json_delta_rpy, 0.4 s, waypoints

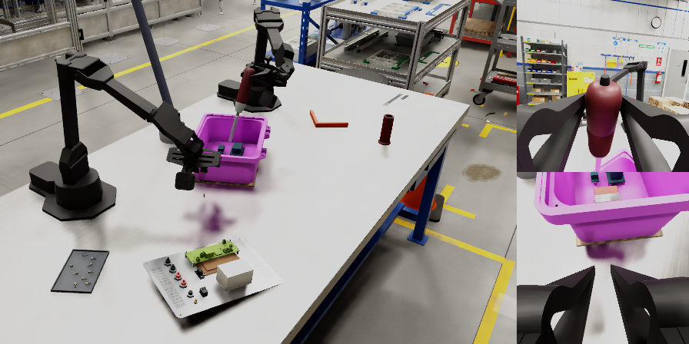R 339 -242 93, -20 52 -83, 92 40 3, 18. L 360 -36 334, -9 -98 16, -100 9 0, 35. Camera 1162 -1195 852, -47 72 -52, 83 56 3

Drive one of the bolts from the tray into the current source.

{"right": {"position": {"x": -3.9, "y": 15.9, "z": -42.2}, "rotation": {"roll": -13.6, "pitch": -5.0, "yaw": 16.7}, "grip": 0.26}, "left": {"position": {"x": -1.8, "y": 5.1, "z": -3.6}, "rotation": {"roll": 0.1, "pitch": 0.3, "yaw": 0.0}, "grip": 0.38}}
